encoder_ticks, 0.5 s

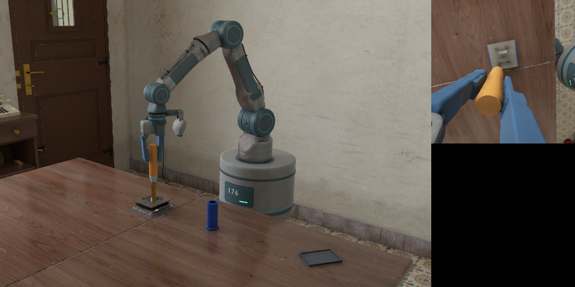R joints 19 20 110 -1 50 -77, 493 -161 978, 0 -1 -100, -85 53 -1, 32. Torso joints 142. Base. Camera 1752 979 1505, -79 -55 -27, -57 82 1
2263,2273,3299,2041,2620,1175,32,142,0,0,2048

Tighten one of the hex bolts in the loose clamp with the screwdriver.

2263,2278,3303,2042,2612,1175,0,141,0,0,2048
